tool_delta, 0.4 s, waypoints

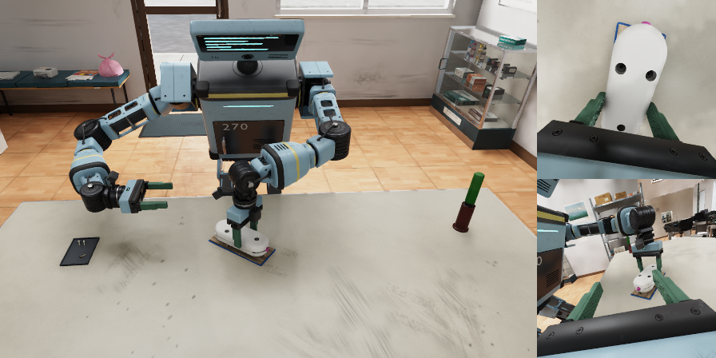R -303 639 917, 100 0 5, 5 1 -100, 87. L -64 738 849, 0 100 1, 55 0 84, 70. Camera 785, 0 54 84, 100 0 0

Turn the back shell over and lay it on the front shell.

R500500500500500500500 L499500502500499500490
